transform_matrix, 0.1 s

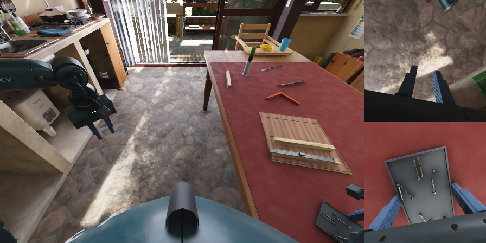R 172 -490 14, 2 -1 -100, 70 -72 3, 96. L 419 258 170, 0 0 -100, -64 77 0, 31. Base. Head 0 45. Camera 111 -1 530, 71 0 -71, 0 -100 0
right matrix: 0.716 0.698 0.022 0.172 0.698 -0.716 -0.014 -0.490 0.005 0.025 -1.000 0.014; gripper: 0.096
left matrix: -0.767 -0.641 -0.004 0.419 -0.641 0.767 0.000 0.258 0.003 0.002 -1.000 0.170; gripper: 0.031
base: 0.000 0.000 0.000
head: 0.000 0.784

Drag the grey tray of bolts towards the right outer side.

right matrix: 0.718 0.695 0.020 0.171 0.696 -0.718 -0.019 -0.490 0.001 0.027 -1.000 0.017; gripper: 0.086
left matrix: -0.767 -0.642 -0.004 0.420 -0.642 0.767 -0.002 0.259 0.004 0.002 -1.000 0.170
head: 0.003 0.784
